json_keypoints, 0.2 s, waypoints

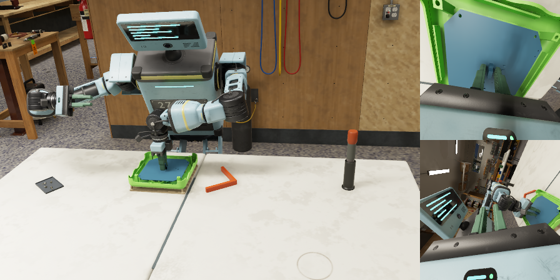R 448 -263 367, 0 100 0, 50 1 -87, 16. L 387 -23 59, -2 0 -100, -100 6 2, 20. Base. Camera 1838 442 868, -89 -16 -42, -15 99 -7
{"right": {"points": [448.5, -383.4, 366.9, 439.3, -263.5, 382.8, 457.2, -263.3, 352.0]}, "left": {"points": [389.1, -23.5, 179.0, 366.9, -21.9, 59.4, 406.6, -24.4, 58.7]}, "base": [0.0, 0.0, 0.000]}

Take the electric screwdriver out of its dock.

{"left": {"points": [389.2, -22.4, 188.0, 366.9, -20.9, 68.4, 406.6, -23.4, 67.6]}, "base": [0.1, 0.0, 0.000]}
